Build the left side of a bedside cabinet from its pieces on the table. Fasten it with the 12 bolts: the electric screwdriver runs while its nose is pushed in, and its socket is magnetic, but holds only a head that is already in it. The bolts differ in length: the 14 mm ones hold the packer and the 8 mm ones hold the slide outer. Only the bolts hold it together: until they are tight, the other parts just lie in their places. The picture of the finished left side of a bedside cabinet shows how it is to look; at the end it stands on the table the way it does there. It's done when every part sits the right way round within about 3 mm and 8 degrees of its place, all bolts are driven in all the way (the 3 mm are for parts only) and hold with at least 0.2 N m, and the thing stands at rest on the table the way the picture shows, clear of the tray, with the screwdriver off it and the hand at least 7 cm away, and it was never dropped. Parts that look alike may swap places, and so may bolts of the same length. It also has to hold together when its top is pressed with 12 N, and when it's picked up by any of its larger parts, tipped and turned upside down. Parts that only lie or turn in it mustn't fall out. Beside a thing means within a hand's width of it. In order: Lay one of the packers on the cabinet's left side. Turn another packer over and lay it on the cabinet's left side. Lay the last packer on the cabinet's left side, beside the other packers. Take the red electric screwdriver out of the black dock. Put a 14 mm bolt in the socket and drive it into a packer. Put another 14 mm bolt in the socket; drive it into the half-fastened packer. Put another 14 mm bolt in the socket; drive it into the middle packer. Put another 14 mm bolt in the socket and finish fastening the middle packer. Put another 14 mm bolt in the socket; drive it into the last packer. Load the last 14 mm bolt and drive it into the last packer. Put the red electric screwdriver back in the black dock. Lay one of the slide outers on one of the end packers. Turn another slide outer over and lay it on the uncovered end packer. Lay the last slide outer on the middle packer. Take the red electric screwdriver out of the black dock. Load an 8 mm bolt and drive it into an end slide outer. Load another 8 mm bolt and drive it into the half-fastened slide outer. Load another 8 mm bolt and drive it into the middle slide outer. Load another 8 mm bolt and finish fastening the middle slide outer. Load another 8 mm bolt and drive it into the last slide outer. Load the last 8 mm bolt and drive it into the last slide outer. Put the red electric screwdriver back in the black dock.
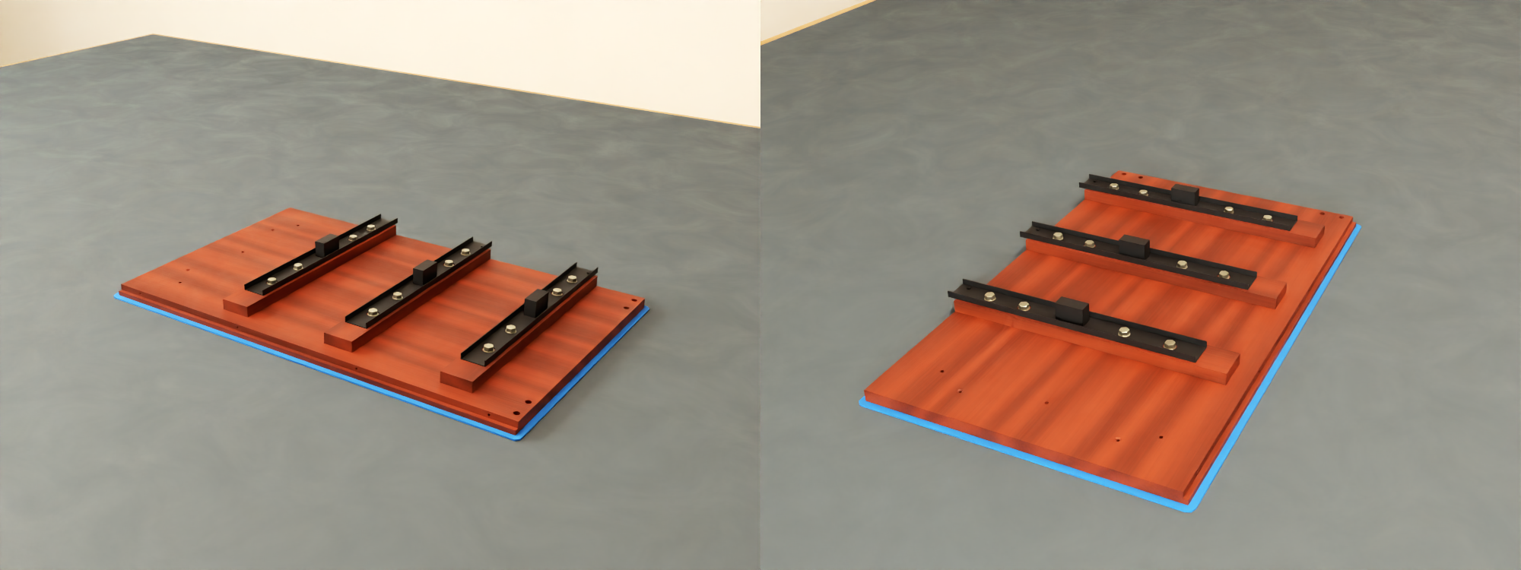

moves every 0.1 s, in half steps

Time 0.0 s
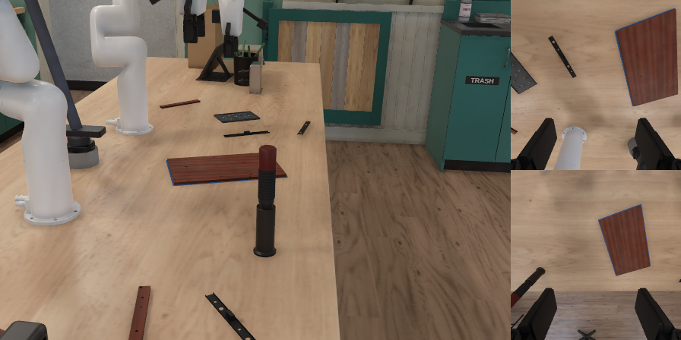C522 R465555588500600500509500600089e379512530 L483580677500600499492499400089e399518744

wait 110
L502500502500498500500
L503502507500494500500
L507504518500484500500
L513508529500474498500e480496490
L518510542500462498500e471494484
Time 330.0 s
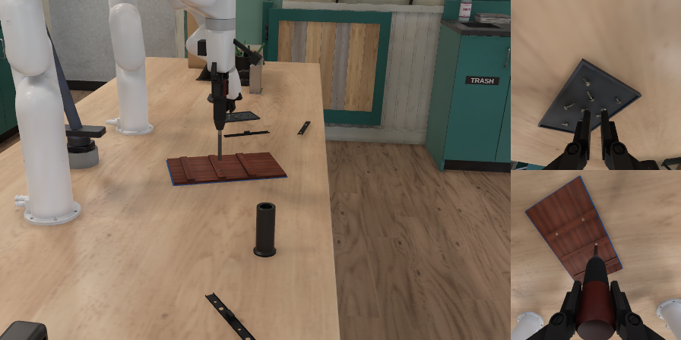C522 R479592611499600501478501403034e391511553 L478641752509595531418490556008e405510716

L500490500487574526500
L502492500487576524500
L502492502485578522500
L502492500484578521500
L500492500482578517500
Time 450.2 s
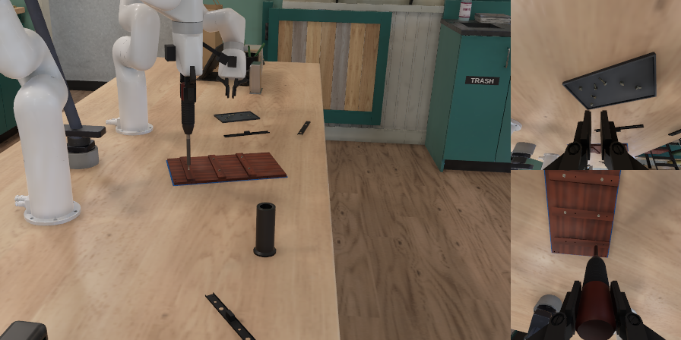C522 R458594606498600501533501406034e370512551 L479631762496591458600504498011e418514727

R500510502
R500510500
R500508500
R500506500
R500498500
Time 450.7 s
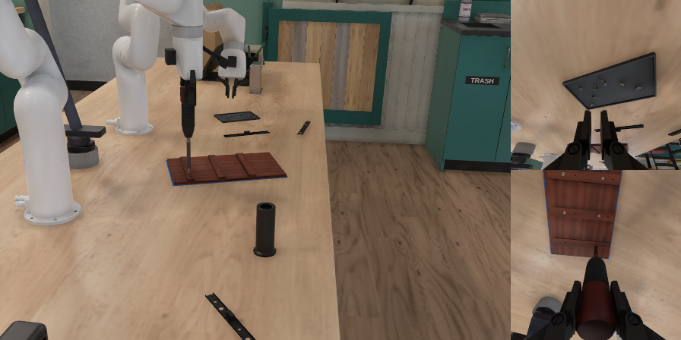C522 R458596606498600501533501406034e370512551 L479631762496591458600504498011e418514727

hold
hold
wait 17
R500498498
hold
R502500498
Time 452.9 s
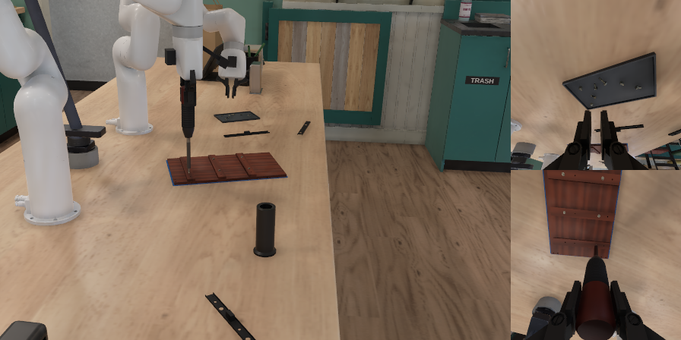C522 R458596606498600501533501406034e370512551 L479631762496591458600504498011e418514727

hold
hold
R500496500
R500496502
R500496502
hold
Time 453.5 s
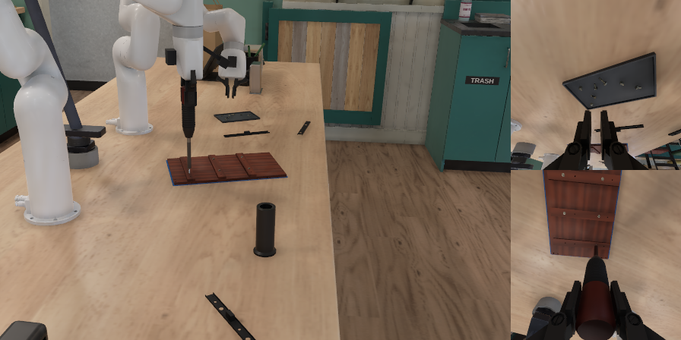C522 R458596606499600501533501406034e370512551 L479631762496591458600504498011e418514727

R500500500
hold
R500502500
R500504500
R500504500
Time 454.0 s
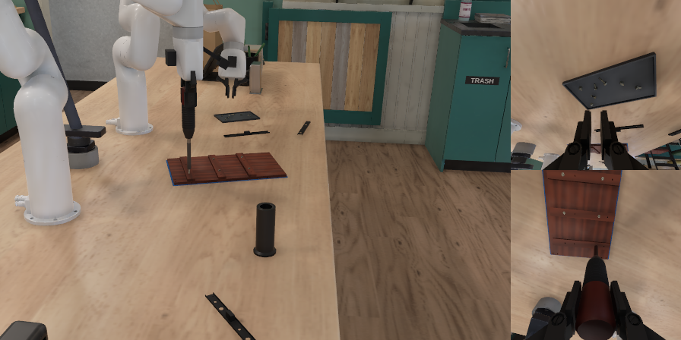C522 R458597606498600501533501406034e371512551 L479631762496591458600504498011e418514727

R500504500
R500502500
R500504500
R500502500
hold
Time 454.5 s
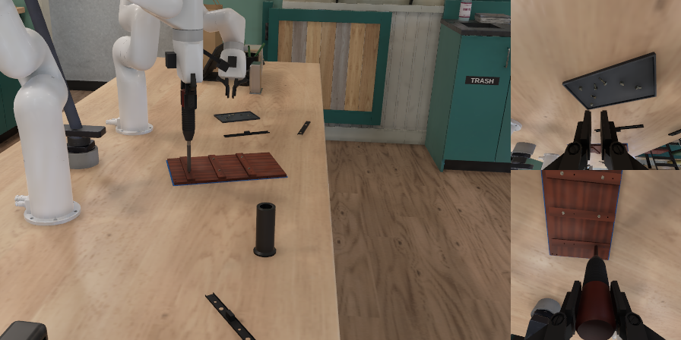C522 R458598606498600501533501406034e371512551 L479631762496591458600504498011e418514727

hold
R500500500
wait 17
R500502500
R500506500
R500508500
hold
R500508500
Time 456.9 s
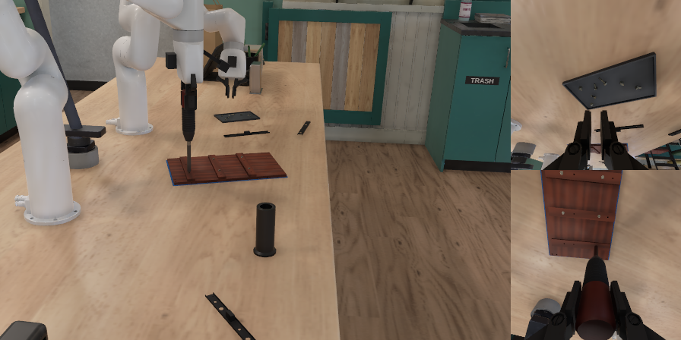C522 R459599606498600500533501406034e371511551 L479631762496591458600504498011e418514727

hold
R498508500
R498508500
hold
hold
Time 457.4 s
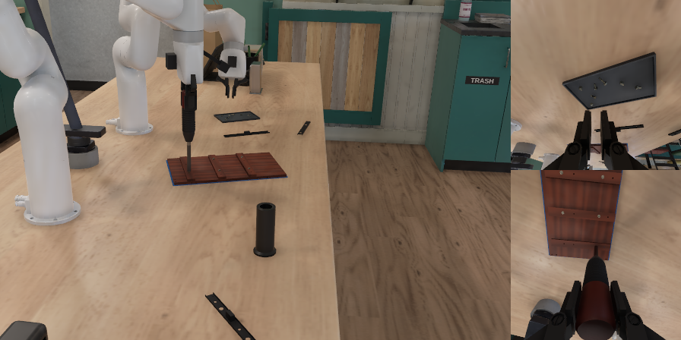C522 R459599606498600500533501406034e372511551 L479631762496591458600504498011e418514727

hold
R498510500
hold
hold
hold
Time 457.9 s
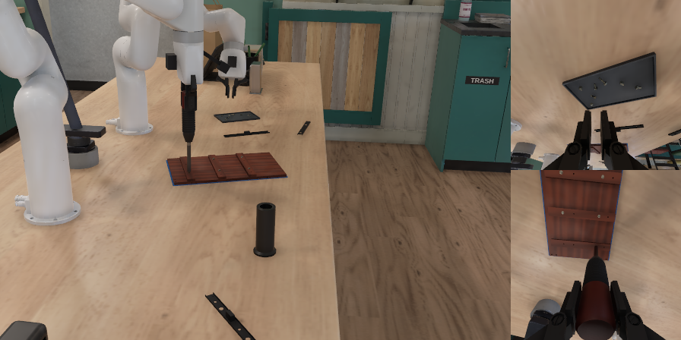C522 R459599606498600500533501406034e372511551 L479631762496591458600504498011e418514727

hold
hold
hold
R500510498
hold
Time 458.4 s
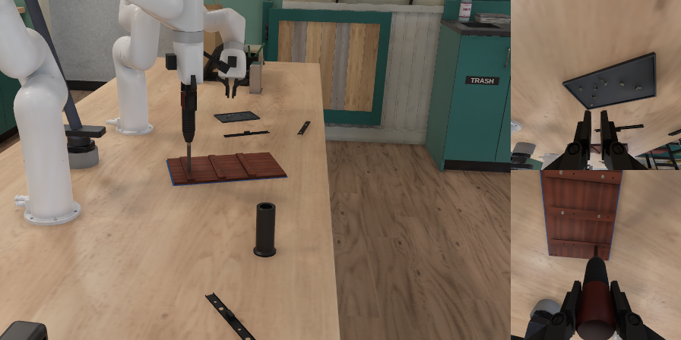C522 R459599606498600500533501406034e372511551 L479631762496591458600504498011e418514727

hold
hold
R498508500
hold
hold
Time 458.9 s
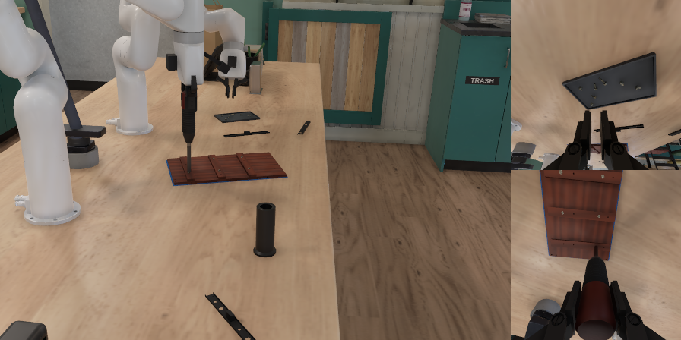C522 R459600606498600500533501406034e372511551 L479631762496591458600504498011e418514727

hold
R498510500
hold
hold
hold
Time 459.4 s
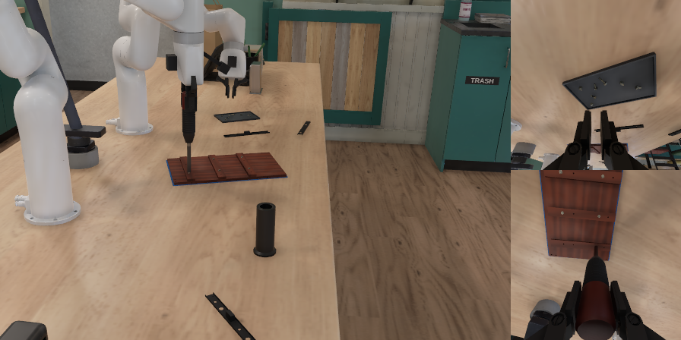C522 R459600606498600500533501406034e372511551 L479631762496591458600504498011e418514727

hold
hold
hold
hold
hold
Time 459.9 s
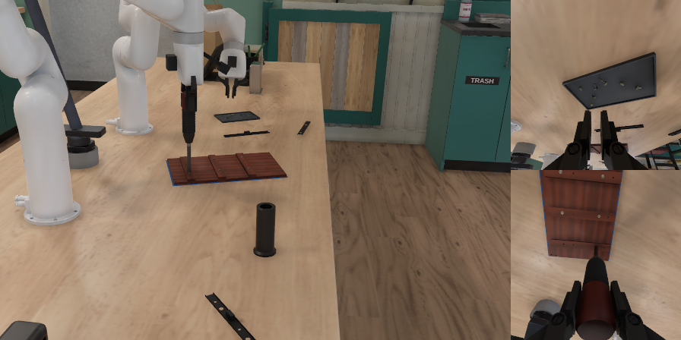C522 R459600606498600500533501406034e372511551 L479631762496591458600504498011e418514727

R498510498
hold
hold
R498508500
hold
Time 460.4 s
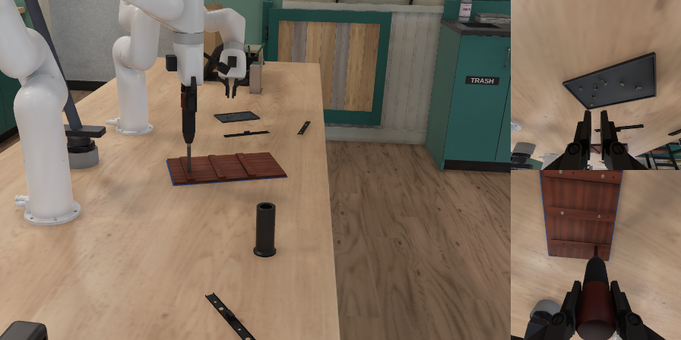C522 R459600606498600500533501406034e372511551 L479631762496591458600504498011e418514727

hold
hold
hold
R498510500
hold
